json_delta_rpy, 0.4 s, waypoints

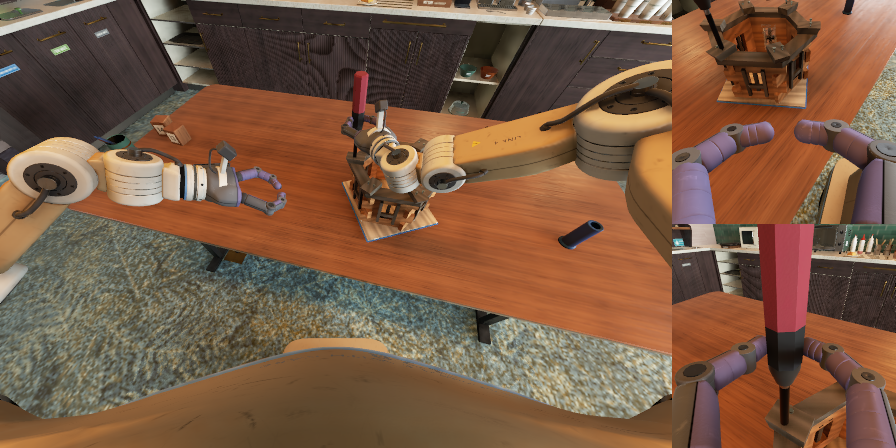R 638 -56 301, 95 28 -14, 28 -96 -4, 23, tips 0 -19 145, 0 20 146. L 421 113 269, 36 -79 -50, -91 -41 0, 15, tips 0 16 130, 0 -15 130. Base. Head 0 55. Camera 91 1 621, 57 0 -82, 0 -100 0

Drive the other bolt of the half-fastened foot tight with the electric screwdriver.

{"right": {"position": {"x": -1.2, "y": 0.0, "z": -5.4}, "rotation": {"roll": -0.7, "pitch": 0.8, "yaw": 0.1}, "grip": 0.06, "thumb": {"thumb_x": 0.0, "thumb_y": 24.2, "thumb_z": -11.1}, "index": {"index_x": 0.0, "index_y": -39.4, "index_z": -21.7}}, "left": {"position": {"x": 0.4, "y": -0.6, "z": -0.2}, "rotation": {"roll": -0.3, "pitch": 0.0, "yaw": 0.1}, "index": {"index_x": 0.0, "index_y": -0.1, "index_z": -0.1}}, "base": {"forward": -0.2, "left": -0.3, "turn_left": 0.0}, "head": {"pan": 0.1, "tilt": 0.0}}
